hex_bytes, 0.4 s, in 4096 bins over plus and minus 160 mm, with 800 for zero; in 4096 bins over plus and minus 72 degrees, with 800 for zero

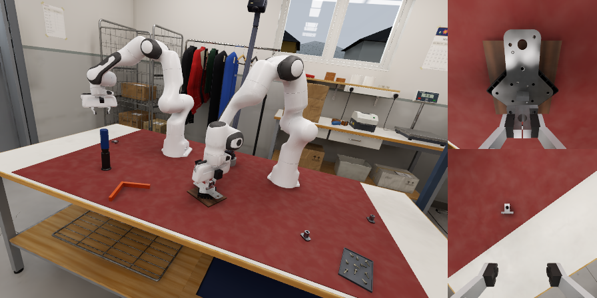R -773 386 1447, 22 95 -24, -81 4 -59, 61. L 6 502 883, 0 100 0, 69 0 72, 17. Camera 576, 5 35 94, 99 -13 0

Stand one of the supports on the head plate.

83D730A167F37F880A3C67FF800800800800800FF6
